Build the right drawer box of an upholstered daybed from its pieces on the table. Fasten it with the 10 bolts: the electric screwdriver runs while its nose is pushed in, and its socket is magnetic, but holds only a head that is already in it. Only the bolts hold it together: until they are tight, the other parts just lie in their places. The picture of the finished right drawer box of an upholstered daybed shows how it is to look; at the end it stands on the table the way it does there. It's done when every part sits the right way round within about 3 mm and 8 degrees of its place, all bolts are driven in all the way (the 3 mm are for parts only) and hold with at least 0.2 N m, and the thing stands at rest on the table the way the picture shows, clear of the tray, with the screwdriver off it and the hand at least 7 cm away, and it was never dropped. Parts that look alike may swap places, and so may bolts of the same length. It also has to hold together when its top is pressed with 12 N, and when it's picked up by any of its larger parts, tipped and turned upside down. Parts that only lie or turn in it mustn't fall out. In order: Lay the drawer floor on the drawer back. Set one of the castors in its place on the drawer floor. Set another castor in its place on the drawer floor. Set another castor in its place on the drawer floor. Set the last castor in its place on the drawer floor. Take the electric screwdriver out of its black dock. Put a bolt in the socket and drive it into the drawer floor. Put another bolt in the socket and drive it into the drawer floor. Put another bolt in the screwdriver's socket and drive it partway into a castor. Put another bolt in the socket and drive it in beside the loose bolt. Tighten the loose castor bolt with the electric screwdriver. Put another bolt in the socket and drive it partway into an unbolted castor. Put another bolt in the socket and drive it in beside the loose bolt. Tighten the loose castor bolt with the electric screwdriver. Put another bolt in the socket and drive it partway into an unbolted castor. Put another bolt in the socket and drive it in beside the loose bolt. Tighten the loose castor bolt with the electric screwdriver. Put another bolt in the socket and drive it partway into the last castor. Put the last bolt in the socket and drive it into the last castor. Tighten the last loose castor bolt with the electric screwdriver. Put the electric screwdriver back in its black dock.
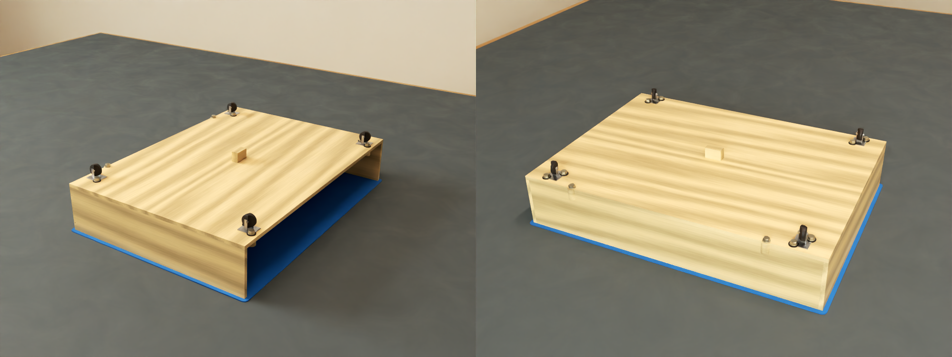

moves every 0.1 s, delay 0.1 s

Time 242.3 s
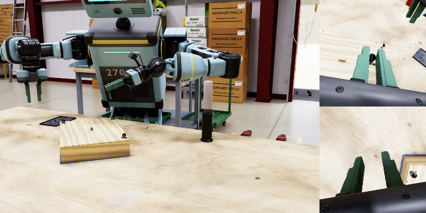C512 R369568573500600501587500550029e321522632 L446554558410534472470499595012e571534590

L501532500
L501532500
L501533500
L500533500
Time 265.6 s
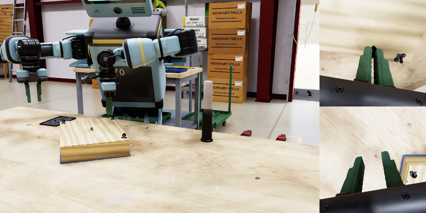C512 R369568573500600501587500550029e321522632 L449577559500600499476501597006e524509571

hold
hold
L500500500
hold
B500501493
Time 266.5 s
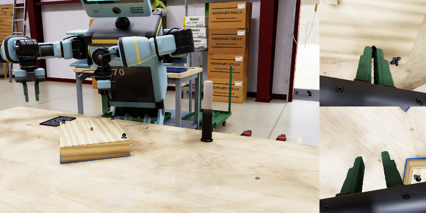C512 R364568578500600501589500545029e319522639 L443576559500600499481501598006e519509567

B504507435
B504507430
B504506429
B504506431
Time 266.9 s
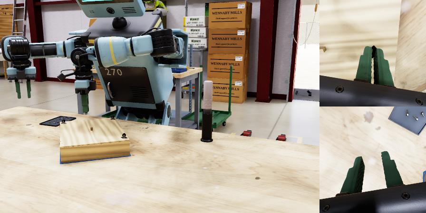C512 R349568596500600501596500526029e316522665 L422576562500600499500501600006e498509555

B504506435
L500500500500500501500 B504506442
B503505453
B502503466
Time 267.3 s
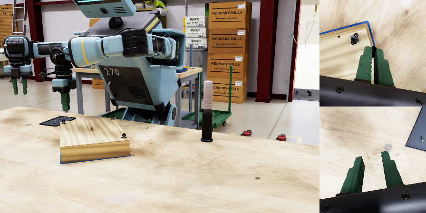C512 R336568618500600501600500506029e319522692 L401576570499600499521501598006e474509548

B501502480
hold
hold
hold
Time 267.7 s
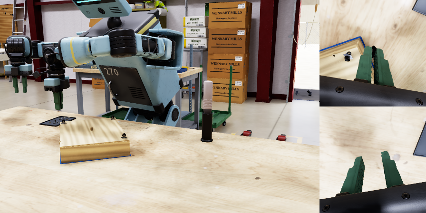C512 R333568626500600501600500499029e321522701 L395576574499600499527501596006e466509547

hold
hold
hold
hold
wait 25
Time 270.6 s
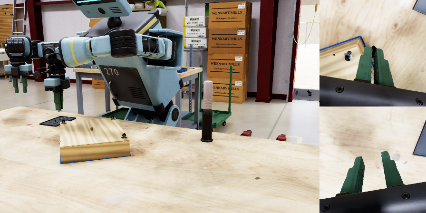C512 R334568626500600501600500500029e321522701 L395576573499600499527501596006e466509547

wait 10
L501500496500498500500
L503500491500496500500
L506501481500492500500
L509500471500487500500
L511499464500484500500
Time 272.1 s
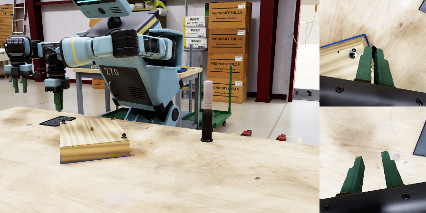C512 R333568626500600501600500500029e321522701 L396576569499600499521501598006e469509545

L511499461500483500500
L511499461500483500500e517498494
L512500462500483500500
L512500462500482500500
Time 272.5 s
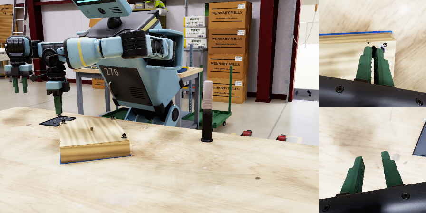C512 R334568626500600501600500500029e321522701 L401576552499600499495501600006e477509542

L512501461500482499500
L511500462499483499500
L511500462499483500500e508499498
L511499462500483500500
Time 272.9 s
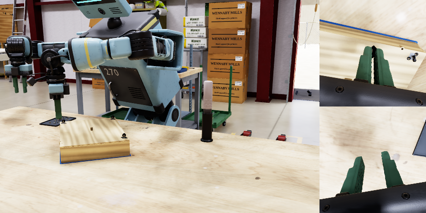C512 R334568626500600501600500500029e321522701 L406576535500600499468501595006e482511540

L512499462500483500500
L512500462499483500500
L511500462499483500500
L511500461500482500500
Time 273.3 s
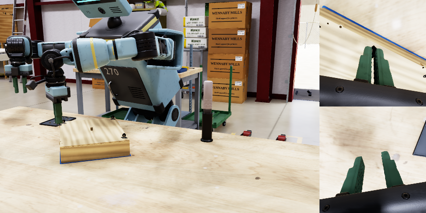C512 R334568626500600501600500500029e321522701 L411576518500600499445501583006e485511540

L512500460500483500500
L512504462499484500500e491503502
L510511467499485500500
L506515478499490500500
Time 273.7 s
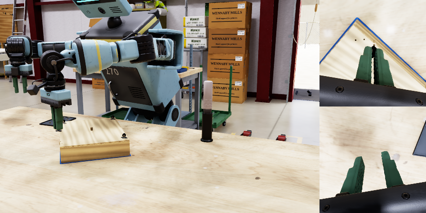C512 R334568626500600501600500500029e321521701 L417576501501600500425501566006e482513540

L503516491500496500500
L501510497
hold
hold
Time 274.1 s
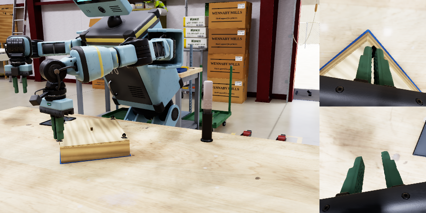C512 R334568626500600501600500500029e321521701 L418582495501600500419501558006e479517541

hold
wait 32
L500501502
L502502505
L504503507
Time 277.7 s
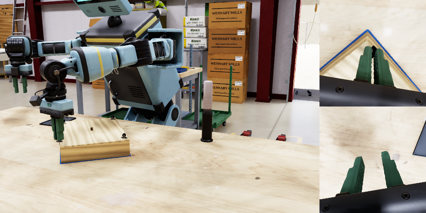C512 R333568626500600501600500500029e321521701 L418583495501600500419501558006e480517541

L506505508
L505506508
L503506505
L501505502
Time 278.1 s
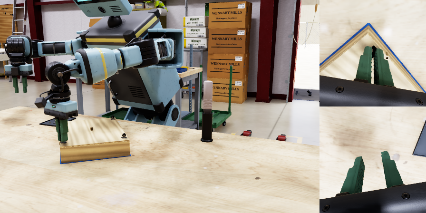C512 R334568626500600501600500500029e321521701 L421585499501600499419501558006e485517539

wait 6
L500499500
hold
L501500499
L501501499
L501502499
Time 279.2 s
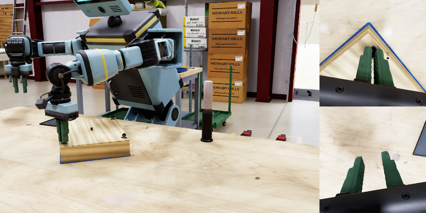C512 R334568626500600501600500500029e321521701 L421586499501600500419501558006e485518539

hold
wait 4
L500502500500500500523
hold
hold
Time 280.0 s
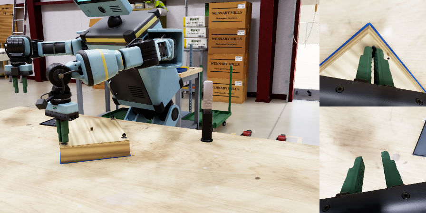C512 R334568626500600501600500500029e321521701 L421586499500600500419501558013e485518539

hold
hold
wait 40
L500499500
L500494500
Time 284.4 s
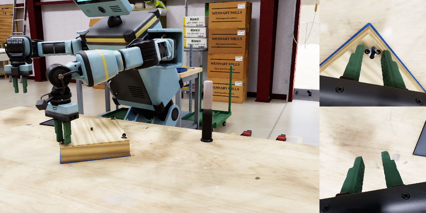C512 R334568626500600501600500500029e321521701 L421586499501600500419501558029e485518539

L501487501
L508478503500499500500
L517470506500499500533
L528470511500499500500e536480496
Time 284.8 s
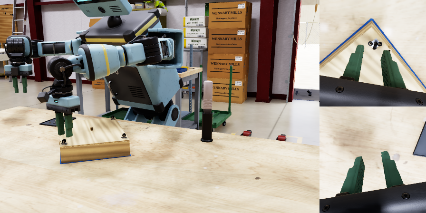C512 R333568626500600501600500500029e321521701 L423579499501600499418501558029e488515539

L537476515
L542481516500498500500
L544485517
L544484517501498500500
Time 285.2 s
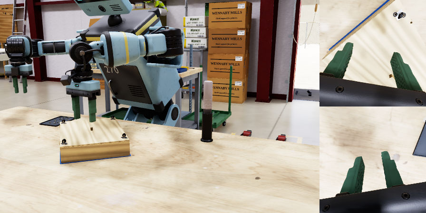C512 R334568626500600501600500500029e321520701 L440568506500600498417501556062e508509538

L545484518e547493510
Re499503499 L545484518501499499500
L546485518500498499500e545498515
Re499505499 L547487519501498499500
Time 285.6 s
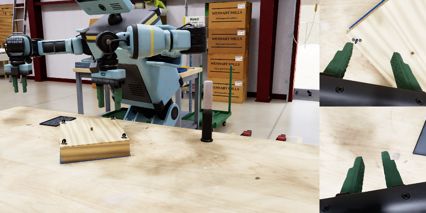C512 R334569626500600501600500500029e321520701 L460562514501600499416501554062e529507542

L545481518e543501521
L546486519501498499500
L544483518
L545487519501498500500
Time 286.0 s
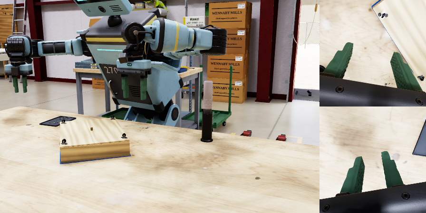C512 R334567626500600500600500500029e321521701 L480554522501600498414501552062e549508551

L546486518
L547485518501499499500
L546483518501498499500
L545483518
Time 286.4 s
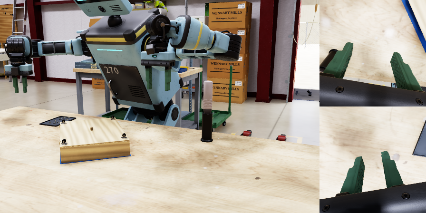C512 R334568626500600501600500500029e321521701 L500547530500600499413501550062e564514563

L544484517500499500500
L539486515500498499500
L533488513e515500524
Re500501500 L529489511501499500500e515491526
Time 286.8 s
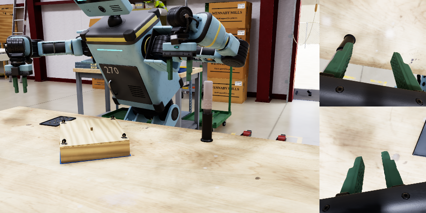C512 R334568626500600501600500500029e321521701 L519541537501600498412501547062e575520576

L532489512501499500500e516487531
Re499505499 L541485515e517487538
L542487516500498500500e516484544
L539496516e513486544
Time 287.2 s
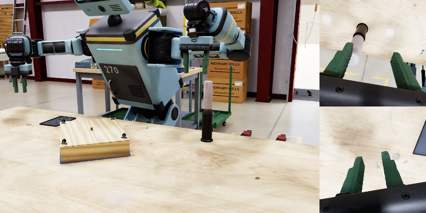C512 R334568626500600501600500500029e321520701 L534536543501600499411501546062e582515591

L527502510e509485537
L513511504e504486524
L504511500
hold
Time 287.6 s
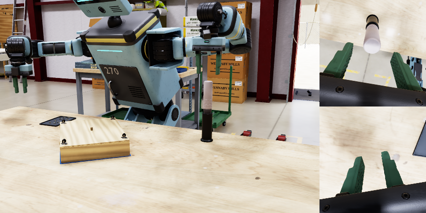C512 R334568626500600501600500500029e321521701 L544538547501600500411501545062e586509606

hold
hold
hold
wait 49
L500503501e500496505
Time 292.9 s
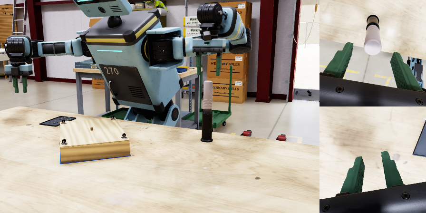C512 R334568626500600501600500500029e321521701 L544538546501600500411501545062e586508606

L500508503
L500514503499499500500e501491512
L501521501
L501527501500500500500
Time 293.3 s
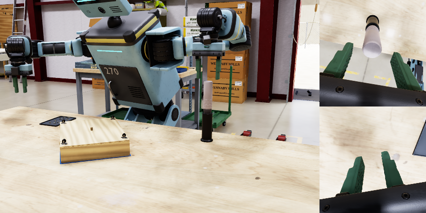C512 R333567626500600501600500500029e321521701 L544543547501600499410501544062e586506610

L501529501
L500528501
L500527501
L500524500
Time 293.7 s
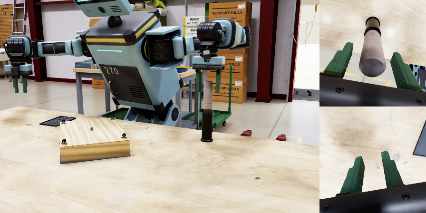C512 R334568626500600501600500500029e321521701 L544556548501600499411501545062e586506613

L500519499
L499512500
L500505500
hold
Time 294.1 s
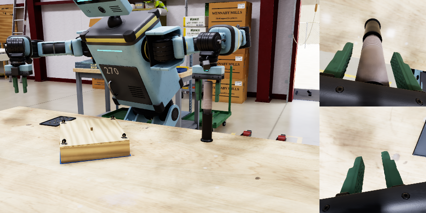C512 R334568626500600501600500500029e321521701 L544563548501600499411501545062e586506613

hold
L500500500500500500460
L499500500500500500460
L499500500500500500460
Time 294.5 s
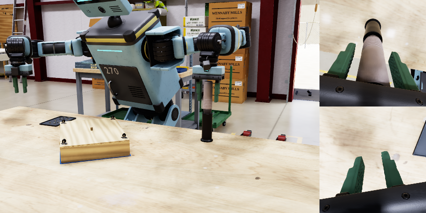C512 R334568626500600501600500500029e321521701 L544563547501600499410501545048e586506613

L500499500500500500460
hold
hold
L500497501
L500493500e500503499
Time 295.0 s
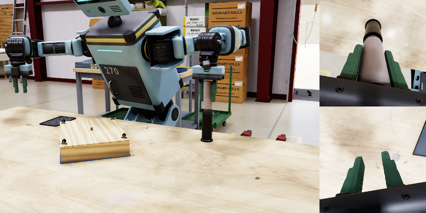C512 R334568626500600501600500500029e321521701 L544563547501600499410501545034e586506613

L500485500
L500475500
L500468501
L499466501e500499496
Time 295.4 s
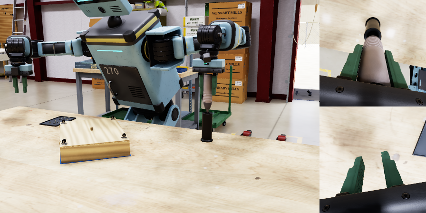C512 R334568626500600501600500500029e321521701 L544555547501600499410501545034e586506613

L499466500e499495495
L499467499e497482498
L500467500e494473502
L500468500e493470505
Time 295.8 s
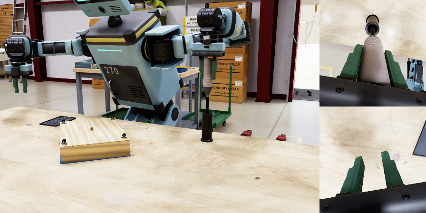C512 R334568626500600501600500500029e321521701 L544540547501600499411501545034e586502611

L500473500e494475504
L500481500
L500489500
hold
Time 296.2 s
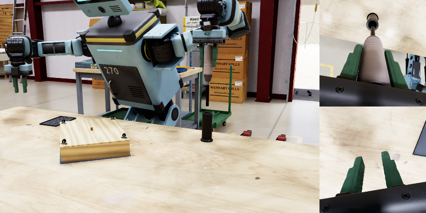C512 R334568626500600501600500500029e321521701 L544530548501600499410501545034e583492613

hold
L500499500
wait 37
R502501500500500500540 L497499501
R508502500500501500540 L492499503500501501500
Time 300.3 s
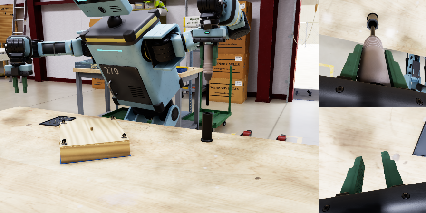C512 R334568626500600501600500500029e321521701 L544529547501600499410501545034e583492612

R517506500500501500540 L482499506
R529511500500501500540 L471499510500501502500
R537515499500502500540 L463499513500502503500
R542516498500503500537 L458498515500502504500
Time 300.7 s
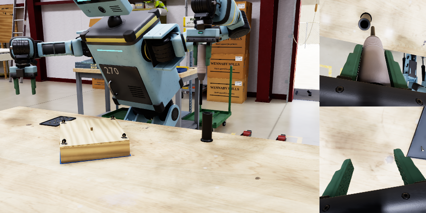C512 R341570626500600501600500498073e321523699 L536529550499600499411500546034e583491611

R544516498500503499500 L454498516500502505500
R545517499500503499500e502508478 L452499515500502505500
R545517499499503500500 L452499515501502504500
R545516499499503500500 L453499515501503504500
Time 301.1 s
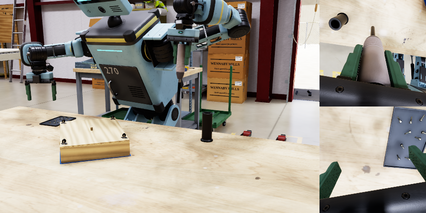C512 R361578625500600501600500493110e321527690 L517529557493600499413495548034e581490603

R542516499500503499500 L455499515500503505500e489506461
R534515499500503499500 L458500515500502504500
R527514499 L461500513500501504500
R517513500 L464500512500501504500e482496472
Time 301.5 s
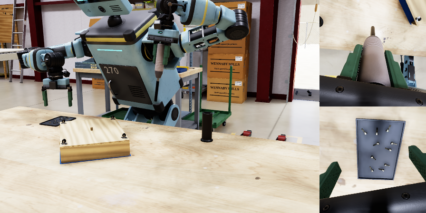C512 R379585624500600500599500488110e324532679 L497529564488599499415490552034e576492586

R507509501 L468500511500501503500e484475491
R502507501 L470499510500502503500e483462501
R500505501500501500500 L465498512500502504500
L457499514500502504500e468457495
